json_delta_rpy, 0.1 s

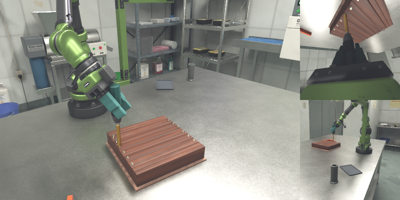R 397 -56 174, 47 40 -79, -64 77 0, 33. Camera 847 -312 432, -72 56 -41, 62 78 -2

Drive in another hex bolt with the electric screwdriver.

{"arm": {"grip": 0.00}}
